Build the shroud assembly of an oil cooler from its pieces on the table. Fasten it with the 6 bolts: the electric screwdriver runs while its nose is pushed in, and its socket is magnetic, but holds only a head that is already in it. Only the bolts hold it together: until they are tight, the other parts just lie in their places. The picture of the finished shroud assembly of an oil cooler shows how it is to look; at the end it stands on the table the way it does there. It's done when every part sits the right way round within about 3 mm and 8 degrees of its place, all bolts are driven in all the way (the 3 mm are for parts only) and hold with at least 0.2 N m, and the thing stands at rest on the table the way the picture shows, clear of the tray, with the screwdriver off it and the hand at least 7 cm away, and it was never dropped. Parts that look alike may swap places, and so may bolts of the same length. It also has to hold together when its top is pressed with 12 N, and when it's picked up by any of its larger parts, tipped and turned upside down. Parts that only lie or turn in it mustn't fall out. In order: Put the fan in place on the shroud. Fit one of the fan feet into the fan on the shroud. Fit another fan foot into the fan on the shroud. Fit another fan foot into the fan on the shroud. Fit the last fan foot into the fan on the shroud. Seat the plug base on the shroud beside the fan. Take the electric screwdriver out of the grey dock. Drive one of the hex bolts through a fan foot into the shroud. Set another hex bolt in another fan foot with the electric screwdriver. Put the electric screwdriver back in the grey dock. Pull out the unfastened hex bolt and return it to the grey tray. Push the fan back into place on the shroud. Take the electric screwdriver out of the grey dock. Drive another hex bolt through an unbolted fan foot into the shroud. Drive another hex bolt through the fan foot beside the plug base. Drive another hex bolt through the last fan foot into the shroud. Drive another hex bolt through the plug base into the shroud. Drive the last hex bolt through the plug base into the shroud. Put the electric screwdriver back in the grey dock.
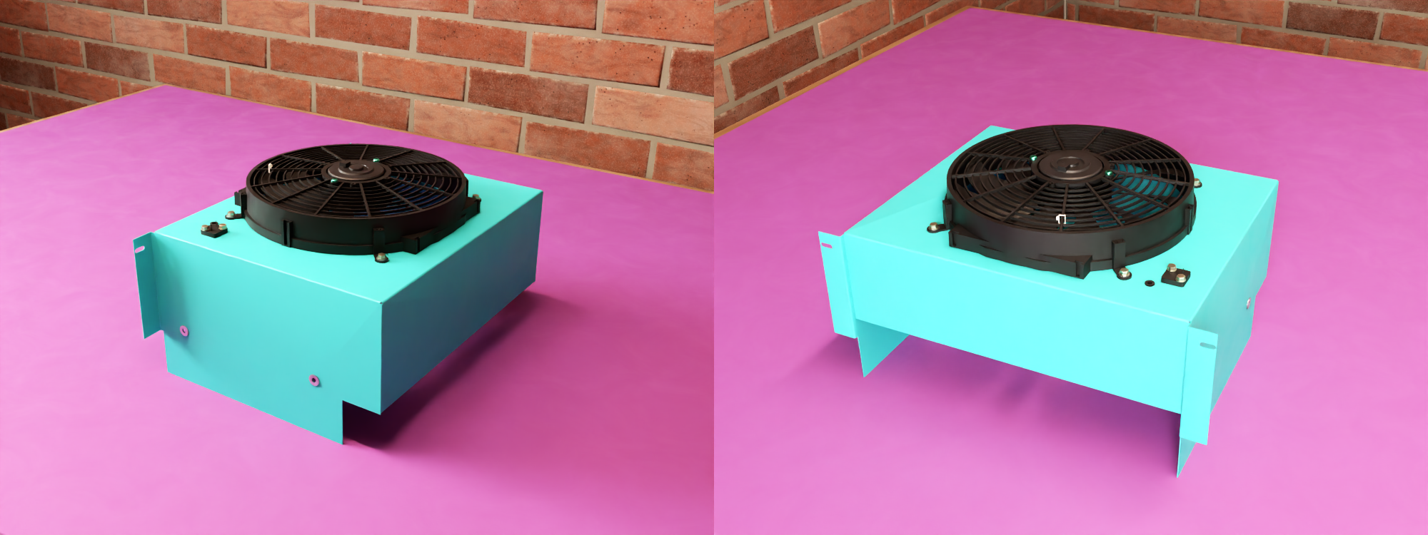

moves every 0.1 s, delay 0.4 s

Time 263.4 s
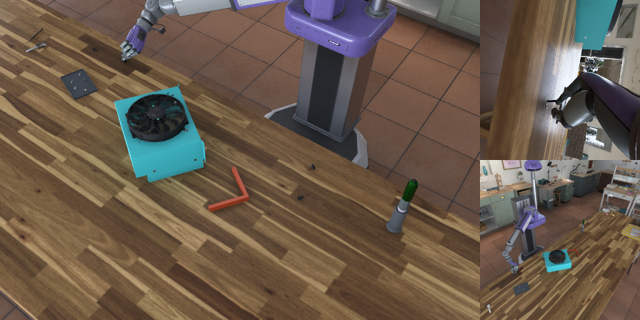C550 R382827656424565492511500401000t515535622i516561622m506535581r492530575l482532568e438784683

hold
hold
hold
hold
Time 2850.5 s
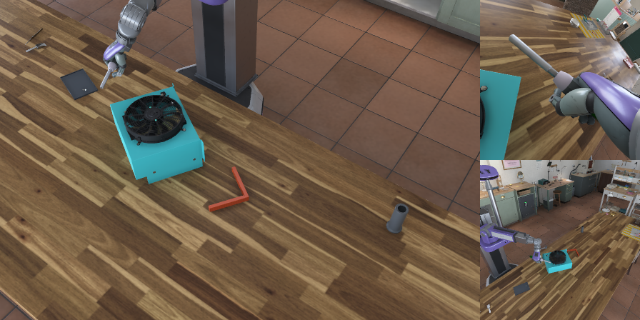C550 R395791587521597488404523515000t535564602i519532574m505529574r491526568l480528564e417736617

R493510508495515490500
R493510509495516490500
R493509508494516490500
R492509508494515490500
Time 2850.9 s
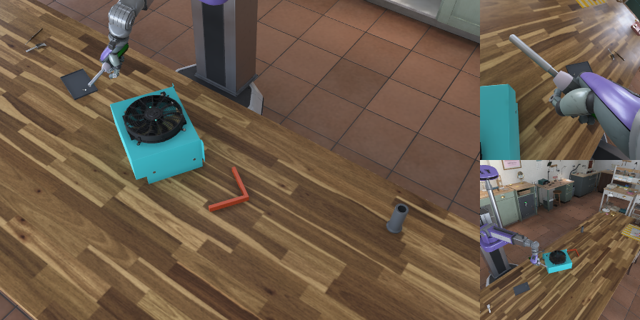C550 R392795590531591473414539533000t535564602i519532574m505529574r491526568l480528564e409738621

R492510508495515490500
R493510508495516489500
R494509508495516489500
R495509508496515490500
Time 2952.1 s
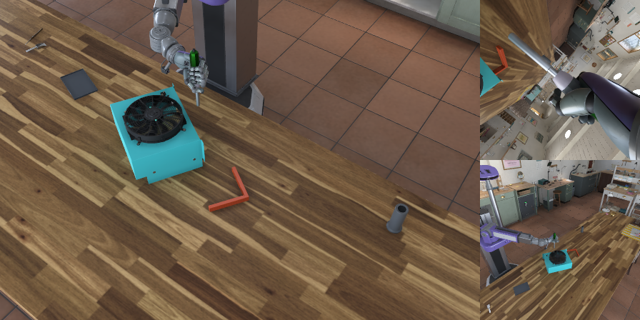C550 R464764540507510401599512508000t535565602i519532575m505529574r492526569l481529564e436750612

R495498505 B500506500
R494498505 B500506500
R493498506 B500507500
R493498506 B500508500
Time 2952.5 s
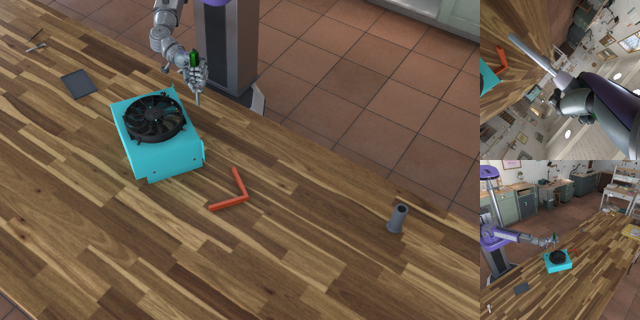C550 R464765540507510401599512508000t535565602i519532575m505529574r492526569l481529564e436750612

R492499506 B500509500
R492499507 B500509500
R492498508 B500510500
R491498508 B500510500
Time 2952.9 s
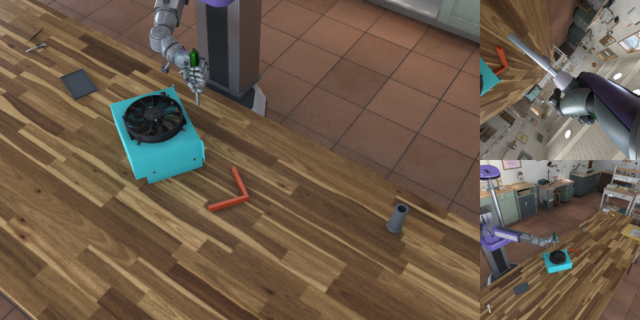C550 R464764540507510401599512508000t535565602i519532575m505529574r492526569l481529564e436750612

R490498507l502500492 B500511500
R490499508 B500511500
R491499508 B500511500
R489498509 B500512500
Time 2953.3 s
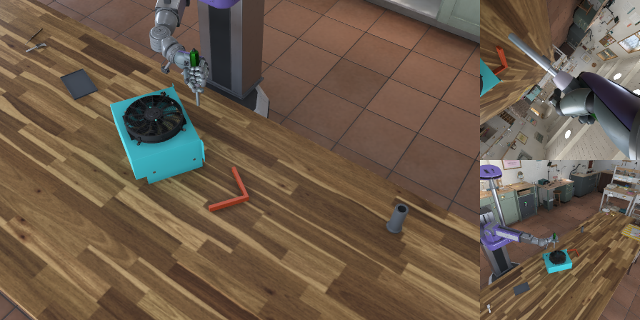C550 R464764540507510401599512508000t535565602i519532575m505529574r492526569l481529564e437750612

R488498509 B500513500
R489499509 B500513500
R489499509 B500513500
R488498509l501501492 B500514500
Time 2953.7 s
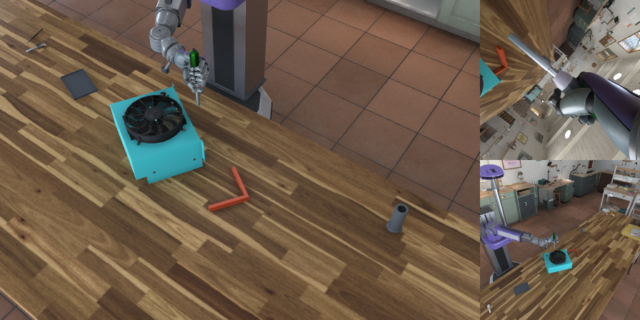C550 R463764540507509401599511508000t535565602i519532575m505529574r492526568l481528564e438750612

R488498509 B500514500
R488498510 B500514500
R487498511l502501492 B500515500
R487499510 B500515500
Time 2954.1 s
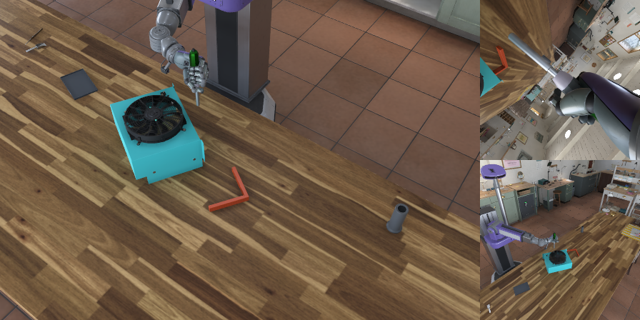C550 R463765540507510401599511508000t535565602i519532575m505529574r492526568l481528564e439750612

R487499510 B500515500
R486498511 B500516500
R485498512 B500517500
R487499511l501502492 B500516500
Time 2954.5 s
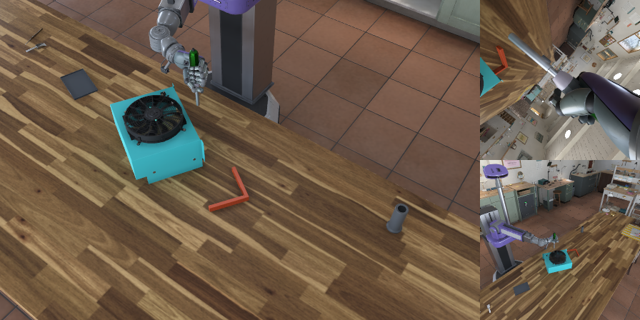C550 R464764540507510401599512508000t535565602i519532575m505529574r492526568l481528564e440750611

R485499511 B500516499
R486498511 B500516499
R486498511l502501492 B500517500
R486499511 B500517500
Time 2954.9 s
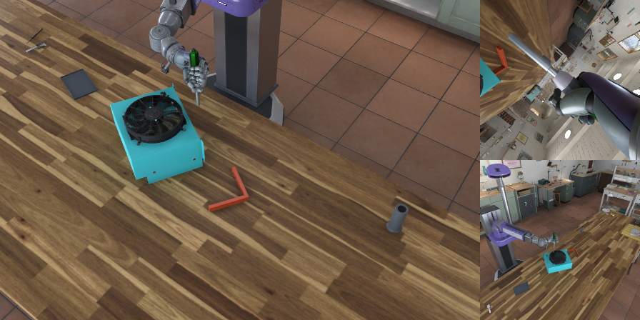C550 R463765540507510401599512508000t535565602i519532575m505529574r492526568l481528564e441750611

R485499512 B500518500
R484498512 B500517500
R485498512 B500517500
R484498512 B500518500
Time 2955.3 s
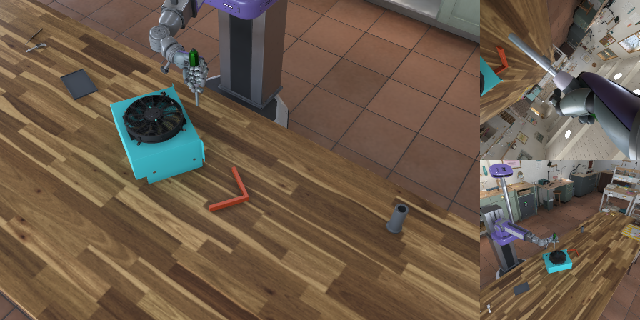C550 R463764540507510401599512508000t535565602i519532575m505529574r492526569l481529564e442750611

R486499512 B500518500
R485499512 B500518500
R484499512 B500518500
R484499512 B500518500
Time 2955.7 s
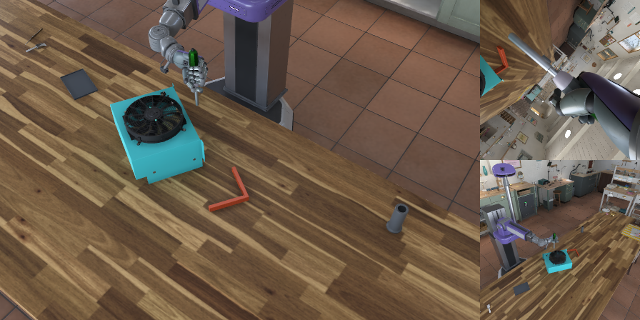C550 R463764540507510401599512508000t535564602i519532575m505529574r492526569l481529564e443750610

R485498512 B500517500
R485498512 B500517500
R485498512 B500517500
R485499511l502500491 B500518500
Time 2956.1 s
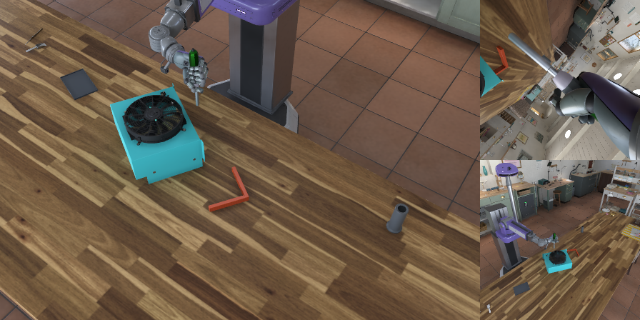C550 R463765540507510401599512508000t535564602i519532575m505529574r492526569l481529564e444750609

R485499511 B500518500
R486499511 B500517500
R485498512 B500517500
R486499512 B500517500
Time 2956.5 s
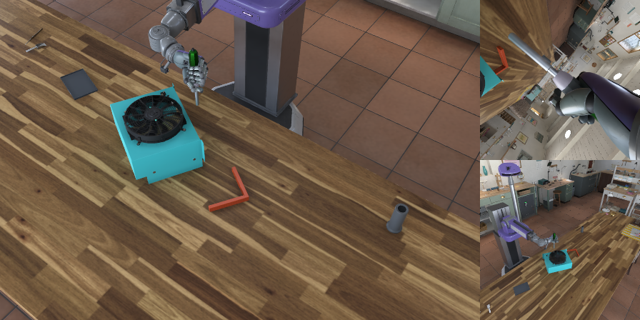C550 R463764540507509401599512508000t535565602i519532575m505529574r492526569l481529564e445750609

R486499511 B500517500
R486499511 B500516500
R485498511 B500516500
R486498511l502501492 B500516500
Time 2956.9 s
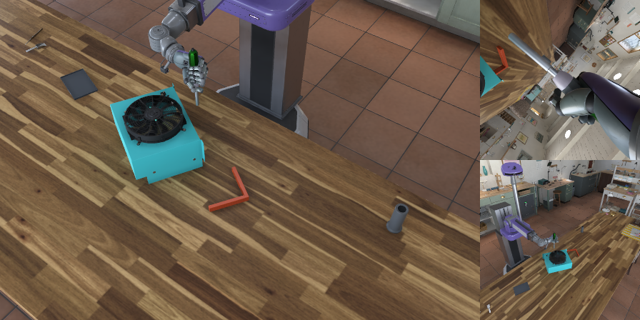C550 R463764540507510401599512508000t535565602i519532575m505529574r492526568l481528564e447750608

R487499510 B500516500
R487499510 B500515500
R487499510 B500515500
R487498511 B500515500
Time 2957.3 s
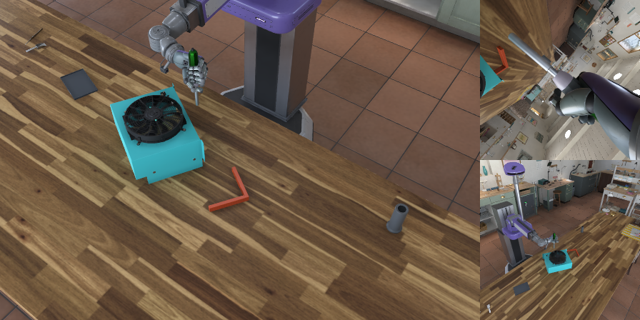C550 R463764540507510401599512508000t535565602i519532575m505529574r492526568l481528564e448750607

R489499510 B500515500
R488499510 B500514500
R488499509 B500514500
R488498509 B500513500
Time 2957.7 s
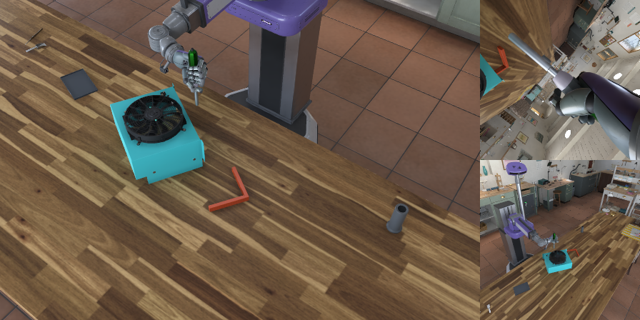C550 R463765540507510401599512508000t535565602i519532575m505529574r492526568l481528564e449750606

R489498508l501502492 B500513500
R490499508 B500512500
R490499509 B500512500
R490499508l502501492 B500512500
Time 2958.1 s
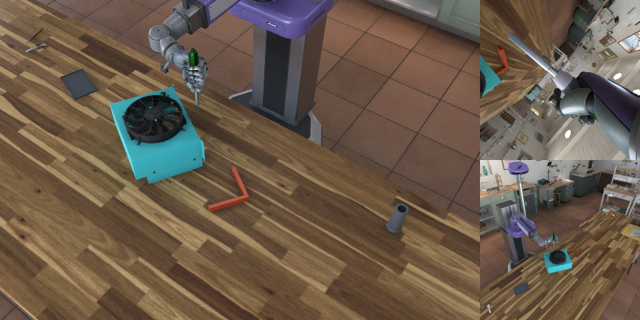C550 R463765540507510401599512508000t535565602i519532575m505529574r492526568l481528564e450750606

R491498508 B500511500
R491498507 B500511500
R491499507 B500510500
R492499507 B500510500
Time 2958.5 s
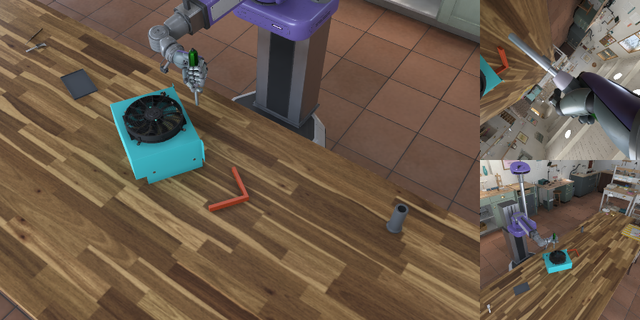C550 R463765540507510401599512508000t535564602i519532575m505529574r492526568l481529564e450750605

R493499507 B500509500
R493499506 B500508500
R493499506 B500508500
R493499505 B500508500
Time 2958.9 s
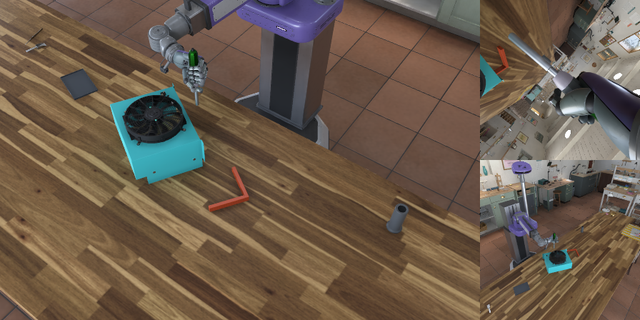C550 R463764540507510401599512508000t535564602i519532575m505529574r492526568l481529564e451750604

R495499505 B500507500
R495498505 B500506500
R495498505 B500505500
R495499504 B500505500
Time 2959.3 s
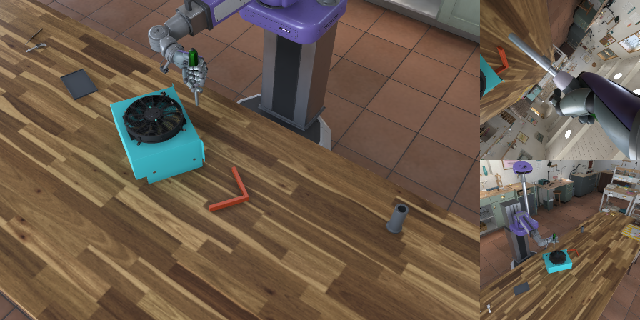C550 R463765540507510401599512508000t535564602i519532575m505529574r492526568l481529564e451750604

R496499503 B500505500
R497499503l502500492 B500504500
R498499503 B500503500
R498499503 B500503500
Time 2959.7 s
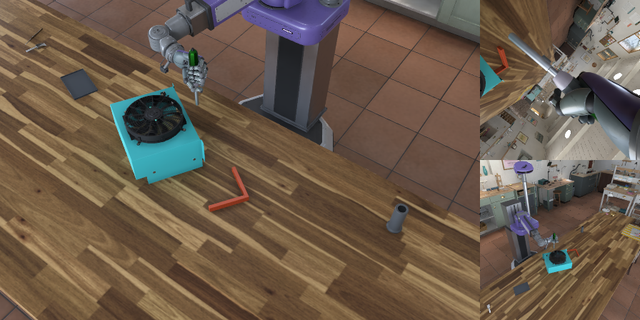C550 R463764540507510401599512508000t535564602i519532575m505529574r492526568l481529564e451750604

R498498502
hold
R499499502 B500501500
hold
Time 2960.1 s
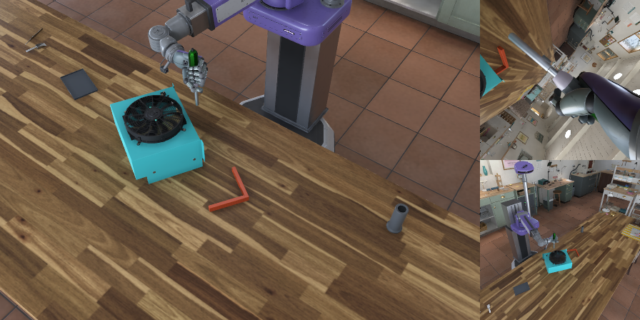C550 R463765540507510401599512508000t535564602i519532575m505529574r492526568l481528564e452750603

hold
hold
hold
Rl502501492
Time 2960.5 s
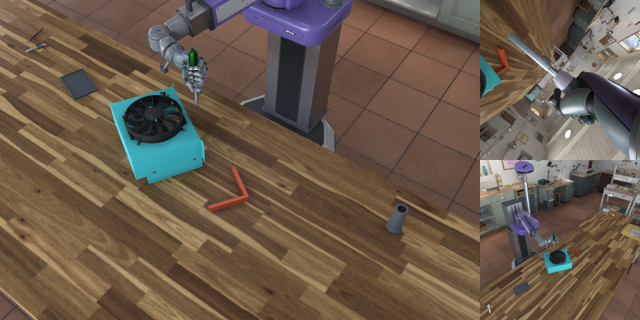C550 R463765540507510401599512508000t535564602i519532575m505529574r492526568l481528564e452750603

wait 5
R500499501500500500500
hold
Rl502501493
hold
hold
hold
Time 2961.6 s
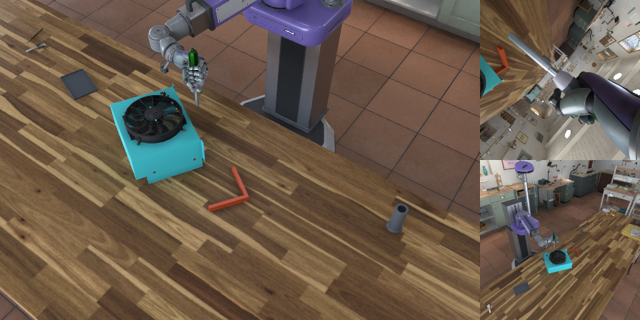C550 R463765540507509401599512508000t535564602i519532575m505529574r492526568l481528564e452750603

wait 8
R506499497
R516499491
R529499484l502502492
R538499478500499500500
R545498474
R545498473
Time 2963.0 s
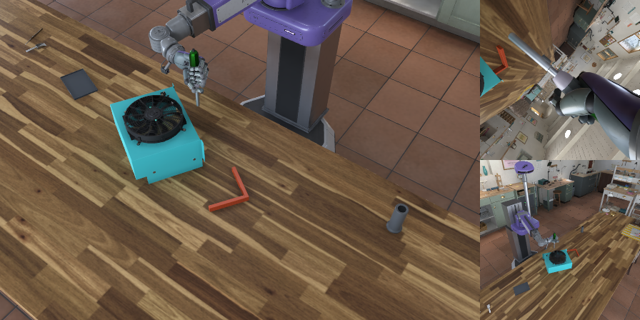C550 R466765538507509401599512508000t535564602i519532575m505529574r492526568l481528564e454750602

R546499473501499500500
R547500473
R546499474500499500500
R547499474
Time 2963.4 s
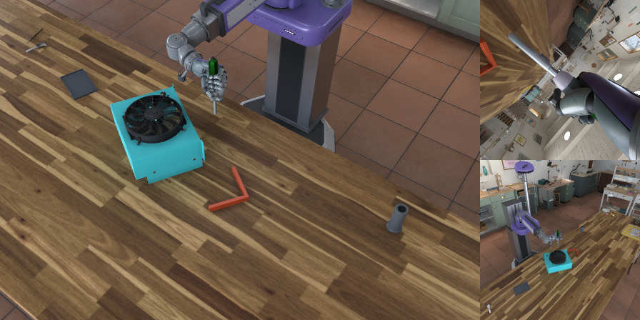C550 R483765527508509401599512509000t535564602i519532575m505529574r492526569l481529564e468750593

R547499473500498500500l502501492
R546498473
R546498472500499499500
R546498473500499499500
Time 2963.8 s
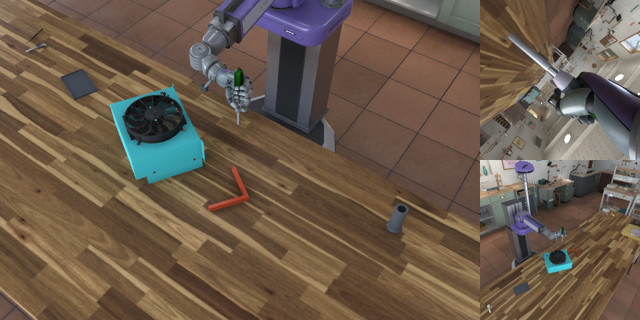C550 R502765515509509401599512510000t535564602i519532575m505529574r492526569l481529564e484750584

R546499474
R545499474500499500500
R545499473
R545498473500499500500
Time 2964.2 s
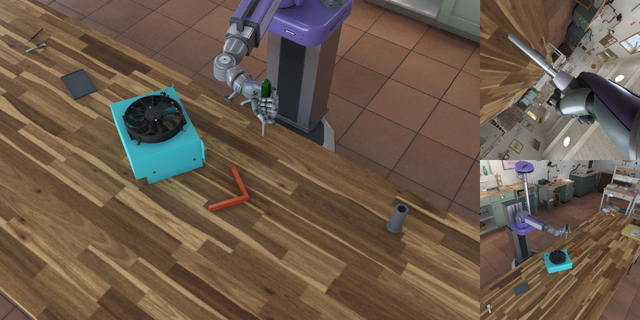C550 R522765503511509401599511511000t535564602i519532575m505529574r492526569l481529564e498751573

R546498473
R547498472
R547498472
R546499472500499499500
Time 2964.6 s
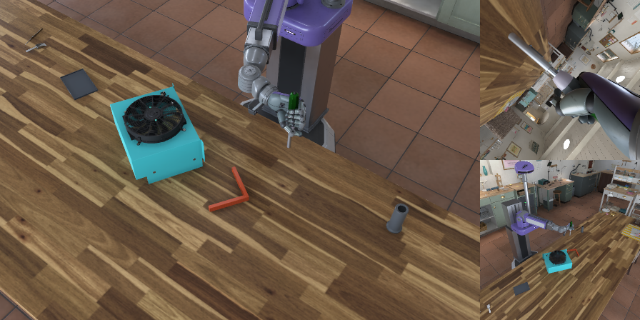C550 R541765491511509401599511512000t535564602i519532575m505529574r492526569l481529564e513751562

R546499473
R545500473
R546500473l502500493
R547500472500500500500
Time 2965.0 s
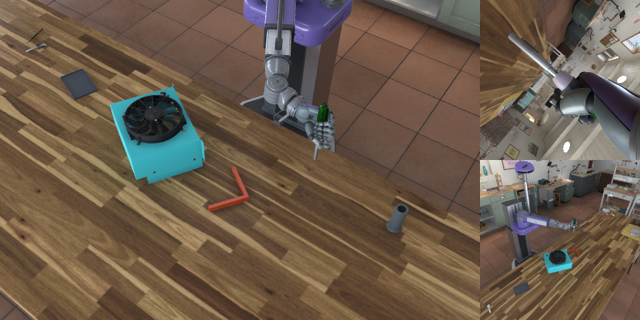C550 R560765478512509401599511513000t535564602i519532575m505529574r492526569l481529564e529752549

R547499472
R546499473
R546500473500501500500
R546501473l502501493
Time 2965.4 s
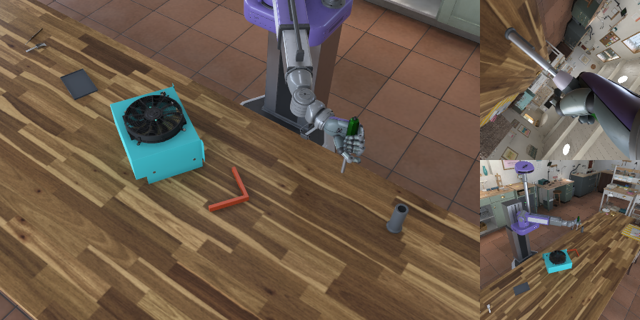C550 R580766466512508401599510513000t535564602i519532575m505529574r492526569l481528564e545753537

R546503473500501500500
R544504473500502500500
R539506477500502501500
R530508483501502501500
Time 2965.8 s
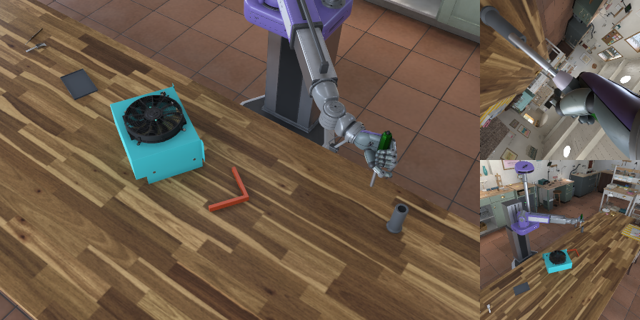C550 R599767454511508401599510512000t535564602i519532575m505529574r492526569l481528564e562754525

R519507490501502500500
R508503496
hold
hold
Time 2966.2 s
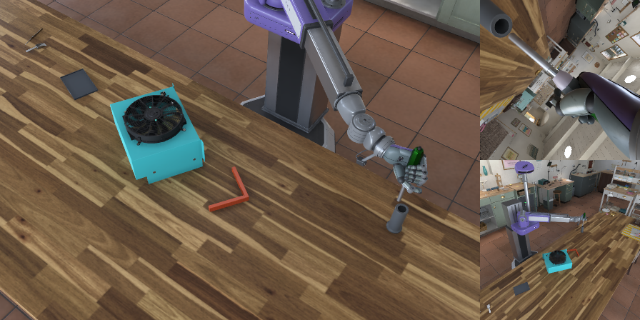C550 R615770444508509401599511509000t535564602i519532575m505529574r492526569l481528564e577756516

hold
hold
hold
hold
hold
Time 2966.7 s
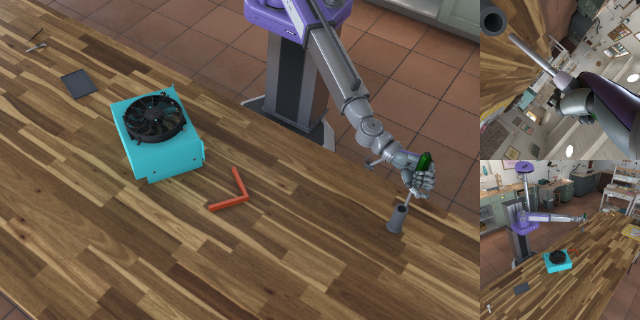C550 R617772443507509401599511508000t535564602i519532575m505529574r492526569l481528564e579758514

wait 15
Rl502502494
hold
hold
Rl502501493
hold
hold
hold
hold
